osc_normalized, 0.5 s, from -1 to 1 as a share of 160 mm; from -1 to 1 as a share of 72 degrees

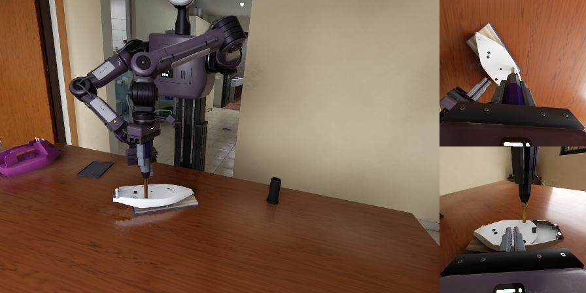R 463 62 94, 64 70 -32, 74 -67 0, 5. L 551 102 182, 0 0 -100, 100 -1 0, 29. Base. Camera 1191 495 493, -92 -22 -32, -26 96 8

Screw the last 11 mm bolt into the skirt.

[-0.001, -0.003, 0.001, 0.000, 0.000, 0.000, 0.87, -0.018, 0.057, -0.015, -0.061, -0.014, 0.000, 1.00, 0.000, 0.000, 0.000]
